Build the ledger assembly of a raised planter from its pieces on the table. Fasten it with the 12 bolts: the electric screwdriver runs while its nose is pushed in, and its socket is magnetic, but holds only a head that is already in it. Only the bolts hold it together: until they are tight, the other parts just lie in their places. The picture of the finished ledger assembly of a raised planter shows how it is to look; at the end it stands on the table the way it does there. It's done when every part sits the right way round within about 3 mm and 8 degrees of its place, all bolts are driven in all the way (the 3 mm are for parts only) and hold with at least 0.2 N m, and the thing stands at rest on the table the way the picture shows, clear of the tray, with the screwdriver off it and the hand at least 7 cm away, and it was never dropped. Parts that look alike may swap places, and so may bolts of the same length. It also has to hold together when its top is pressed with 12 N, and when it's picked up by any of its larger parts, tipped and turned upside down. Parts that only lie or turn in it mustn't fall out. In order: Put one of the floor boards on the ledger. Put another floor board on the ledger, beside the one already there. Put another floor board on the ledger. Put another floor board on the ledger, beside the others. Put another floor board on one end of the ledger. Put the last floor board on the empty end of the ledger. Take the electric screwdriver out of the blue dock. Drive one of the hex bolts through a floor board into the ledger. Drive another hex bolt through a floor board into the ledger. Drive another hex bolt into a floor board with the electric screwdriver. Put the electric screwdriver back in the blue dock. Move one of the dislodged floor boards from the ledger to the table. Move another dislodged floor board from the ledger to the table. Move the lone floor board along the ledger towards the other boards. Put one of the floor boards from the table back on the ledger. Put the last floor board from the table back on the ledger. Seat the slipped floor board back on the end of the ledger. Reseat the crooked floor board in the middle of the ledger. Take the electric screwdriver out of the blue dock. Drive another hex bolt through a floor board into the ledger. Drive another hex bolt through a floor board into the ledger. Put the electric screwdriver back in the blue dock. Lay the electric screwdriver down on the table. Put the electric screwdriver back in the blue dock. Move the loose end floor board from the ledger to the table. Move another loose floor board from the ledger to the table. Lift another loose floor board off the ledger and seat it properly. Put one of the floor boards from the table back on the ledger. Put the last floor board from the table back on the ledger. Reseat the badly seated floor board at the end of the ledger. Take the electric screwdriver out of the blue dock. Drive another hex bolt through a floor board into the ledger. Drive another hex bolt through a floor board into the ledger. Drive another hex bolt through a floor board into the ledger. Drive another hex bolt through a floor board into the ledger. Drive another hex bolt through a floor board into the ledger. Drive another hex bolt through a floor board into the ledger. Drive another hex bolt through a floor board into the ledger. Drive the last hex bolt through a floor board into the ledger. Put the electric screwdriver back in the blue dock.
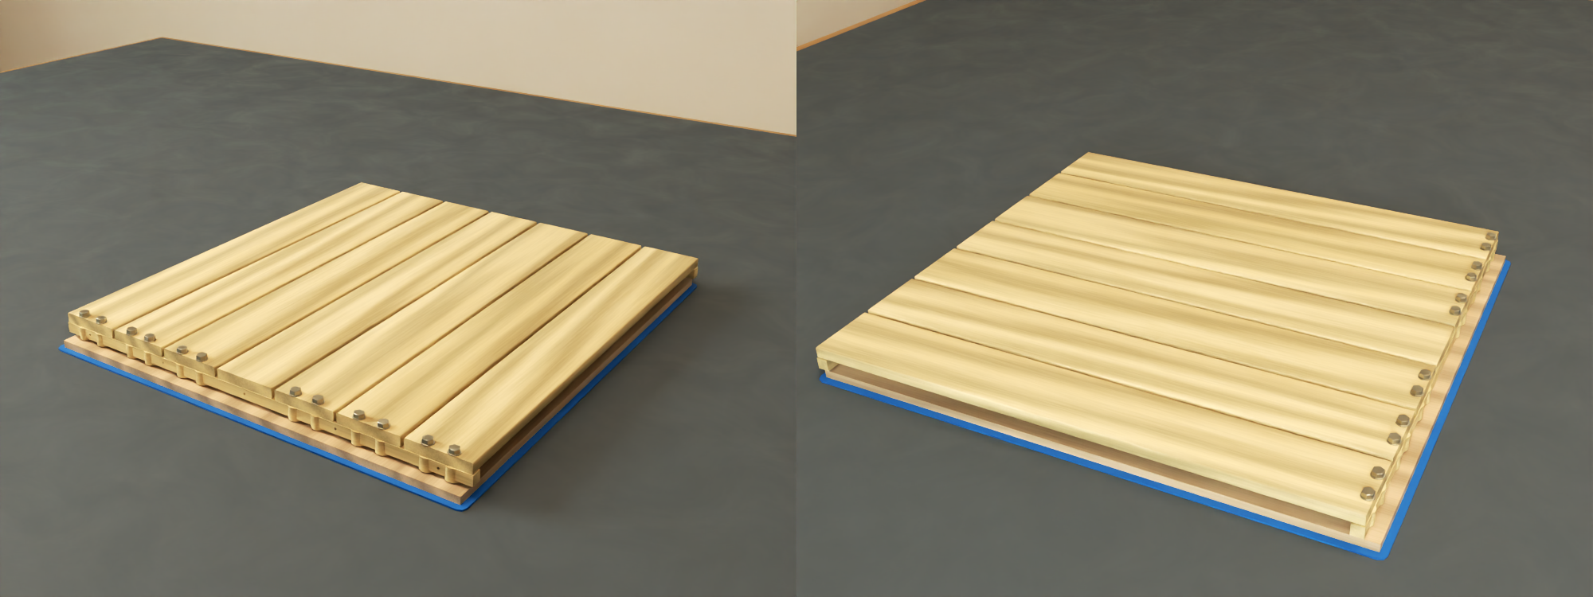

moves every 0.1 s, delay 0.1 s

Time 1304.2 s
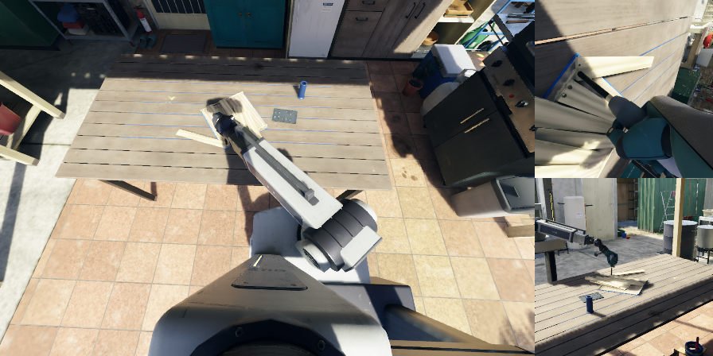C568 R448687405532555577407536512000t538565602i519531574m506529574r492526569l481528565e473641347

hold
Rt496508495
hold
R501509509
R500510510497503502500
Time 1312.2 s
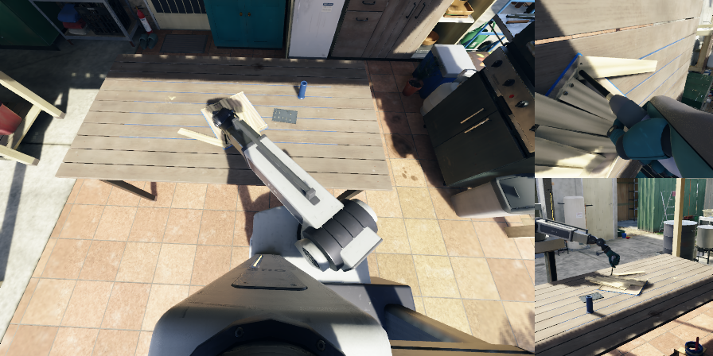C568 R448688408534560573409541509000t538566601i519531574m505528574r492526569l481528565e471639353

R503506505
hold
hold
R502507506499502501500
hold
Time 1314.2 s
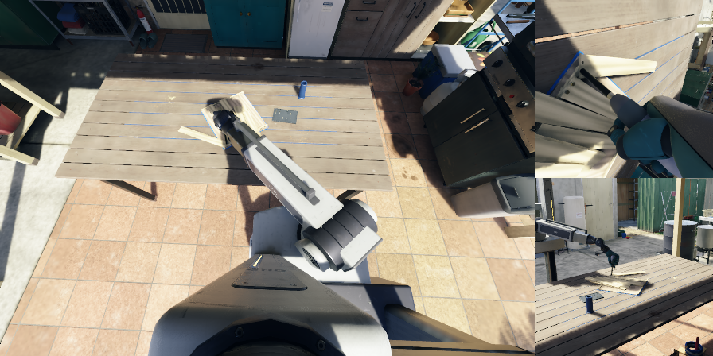C568 R450688407535558573409540511000t538566601i519531574m505528574r492526569l481529564e472639351

R504506506499502500500
Rt496508496i501500482
hold
R503506506l503501500
hold
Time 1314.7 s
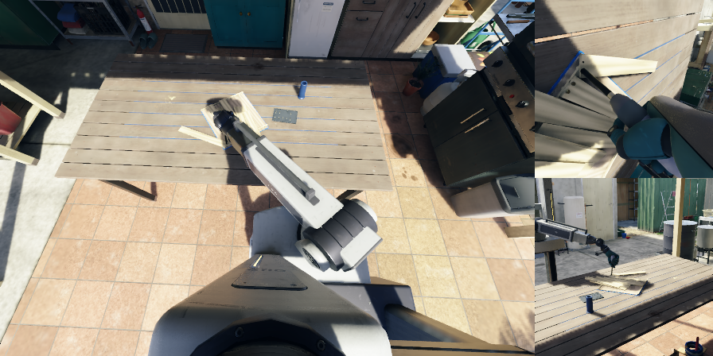C568 R450688407536558573409541512000t538566602i519531574m505528574r492526569l481529564e471639351

R503505505t496508495
R503504504501501500500i500500482
R502502502502501500500l502500499
R502501501502501499500l501500499
R502501501502500499500
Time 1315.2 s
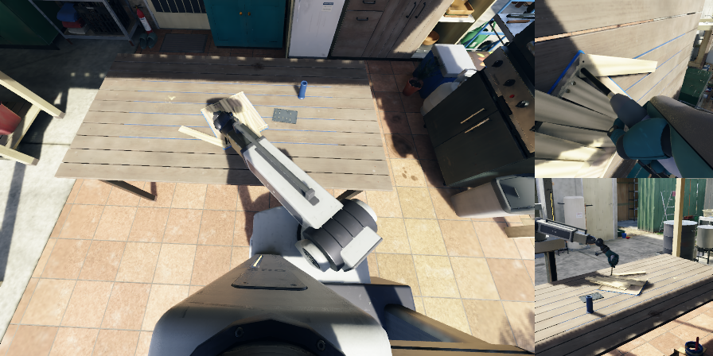C569 R450689406536555575410541513000t538566601i519532574m505528574r492526569l481529565e471641349

Rt497507496
hold
hold
Ri499500481
R502503503500501500500
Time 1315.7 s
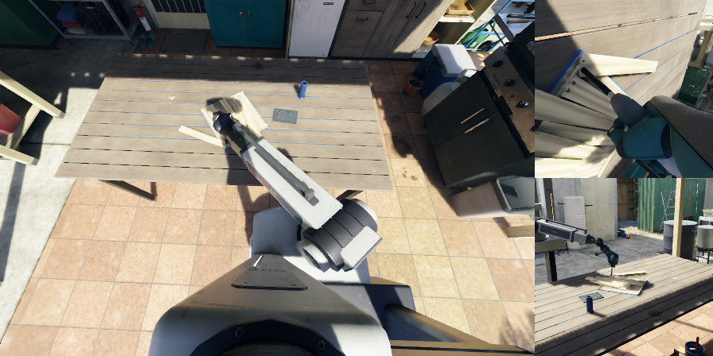C568 R450687410536554576410541513000t538566601i519532574m505528574r492526569l481529565e472639353

R501502502501501500500
R501500501502500499500t496506496l502500499
R500500500502500499500
R500501500502501499500t496506497i500500481l503500499
hold
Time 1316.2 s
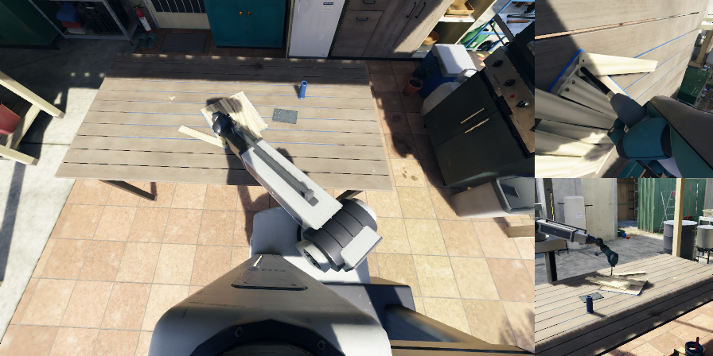C568 R449686409537550578411542515000t537566601i519532574m505528574r492526569l481528565e471640350

R501503503500500500500l503501499
hold
hold
hold
R503503504499502500500
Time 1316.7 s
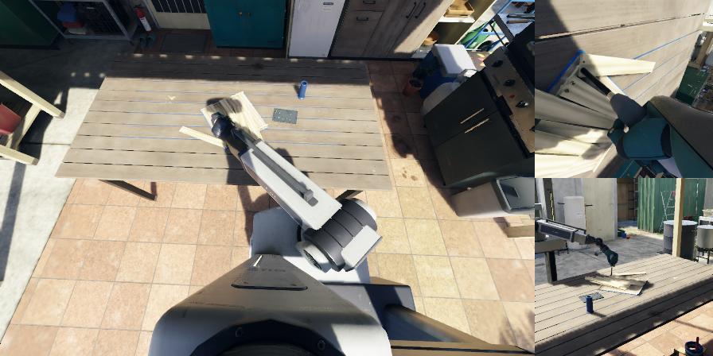C568 R449685408536548580411542515000t537565602i519532574m505528574r492526569l482529565e470640349

R502502503501502500500
R502501502501501500500
R502501501501501500500
R502501502501501500500
hold
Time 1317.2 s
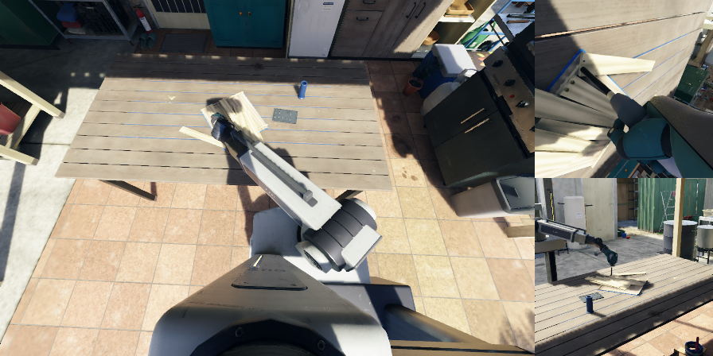C568 R449684407537545581411542517000t537565602i519532574m505528574r492526569l482529565e470641347

Ri500499480l503501498
hold
R502503503
R502502502500501500500
R501501501501501500500
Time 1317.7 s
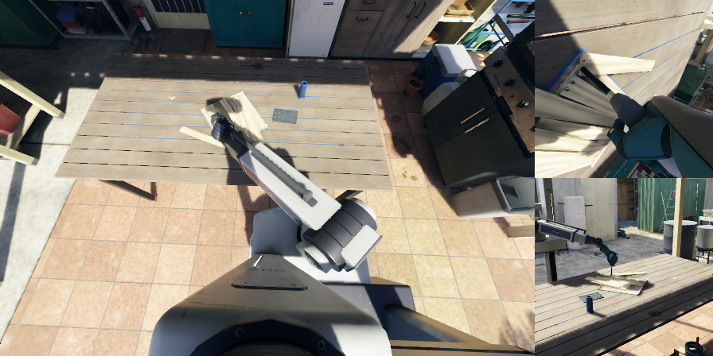C568 R449684407537545581411542518000t537565602i519532574m505528574r492526569l482529565e470641346

R501501500502500500500
R501501499503500499500
R501501499
R501501500501501500500
hold
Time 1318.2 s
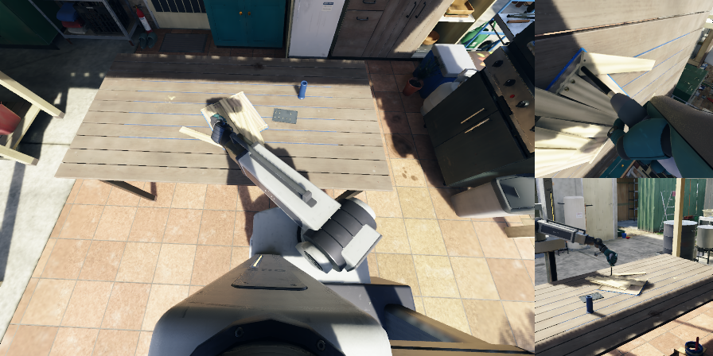C568 R449684406538542583411542519000t537565602i519532574m505528574r492526569l481529565e470641344

hold
hold
hold
R501501501
Rt497506496
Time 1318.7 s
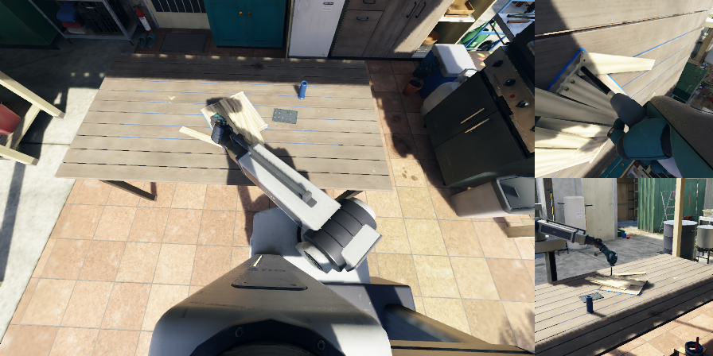C568 R449684406538542583411542520000t537565602i519532574m505528574r492526569l481529565e470641344

Rl503501498
hold
hold
hold
hold
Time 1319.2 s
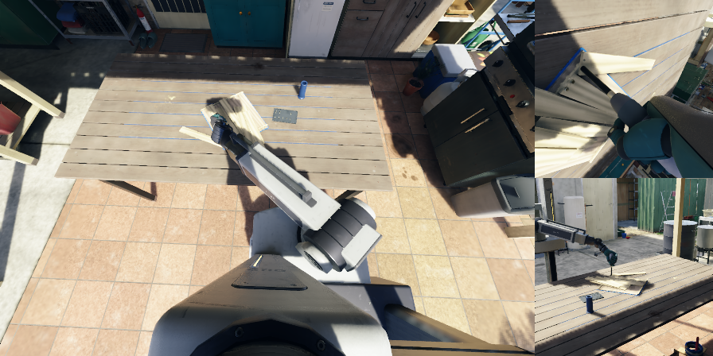C568 R449684406538542583411542520000t537566601i519532574m505528574r492526569l481529565e470641344

Ri500499479
hold
hold
Rl503501497
hold
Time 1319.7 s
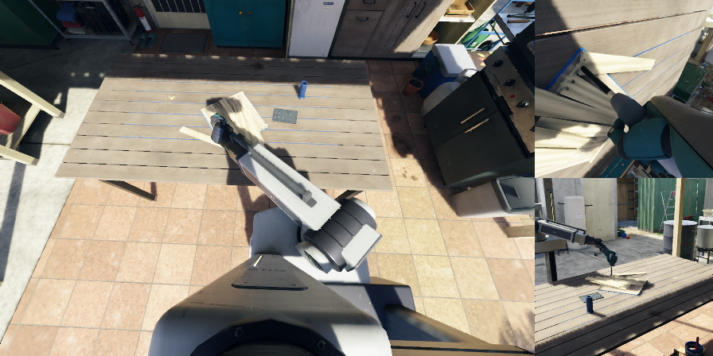C568 R449684406538542583412542520000t537565601i519532574m505528574r492526569l481529565e470641344

hold
hold
hold
hold
hold
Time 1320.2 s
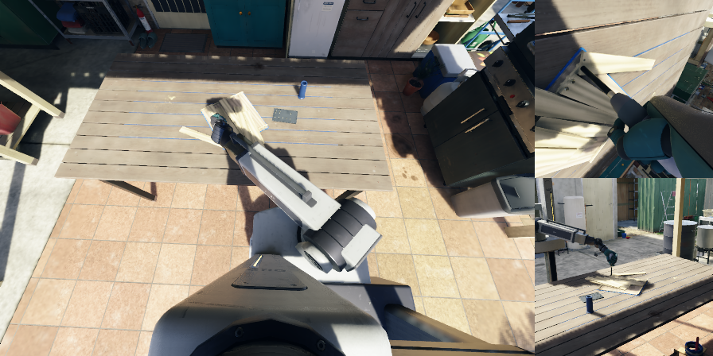C568 R449684406538541583412542520000t537565601i519532574m505528574r492526569l481529565e470641344

hold
Rl503500497
hold
hold
hold
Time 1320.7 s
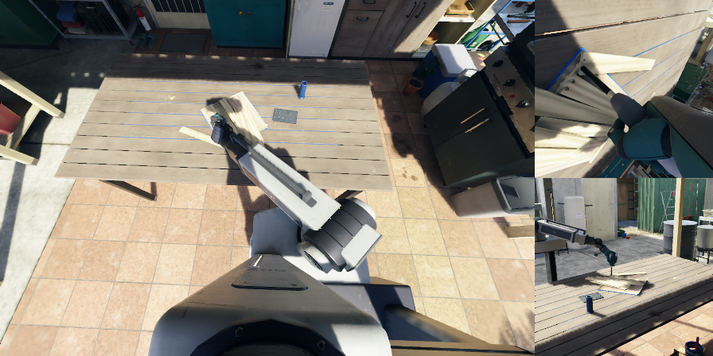C568 R449684406538541583412542520000t537565601i519532574m505528574r492526569l481529565e470642344

hold
hold
hold
hold
hold
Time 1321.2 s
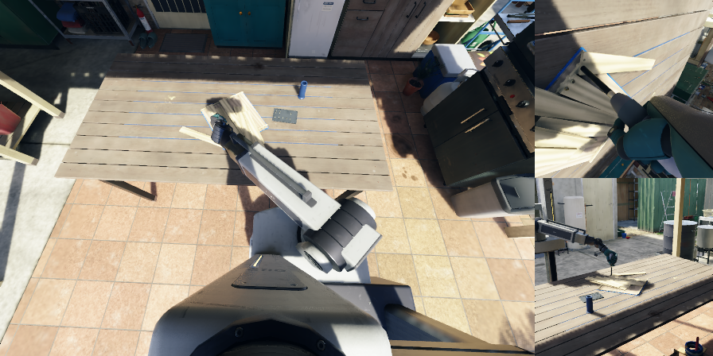C568 R449684406538541583412542520000t537565601i519532574m505528574r492526569l481529565e470642344

hold
hold
hold
hold
Rl503500496
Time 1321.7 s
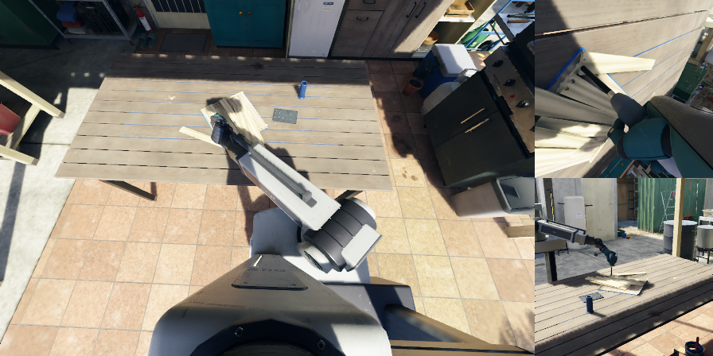C568 R449684406538541583412542520000t537565601i519532574m505528574r492526569l481529565e470642344

hold
hold
hold
hold
R501501501
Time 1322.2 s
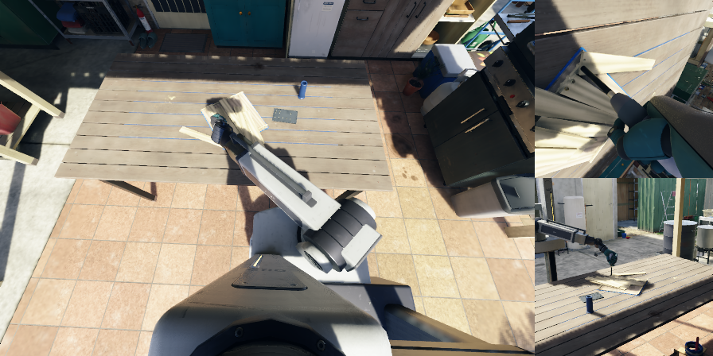C568 R449684406538541583412542520000t537565601i519532574m505528574r492526569l481529564e470642344

R501500502
R501500501500500499500l503501497
R501500501
Rr499500498
hold
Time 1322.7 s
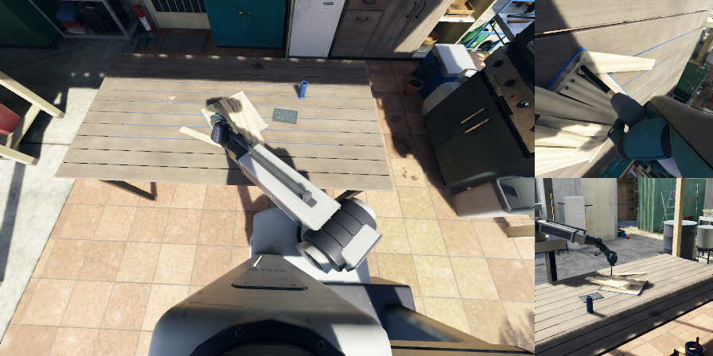C568 R449683406538541583412543520000t537565601i519532574m505528574r492526569l481529565e470641344

hold
Rr500500499
hold
R501500500501500500500i500499478
R501499500
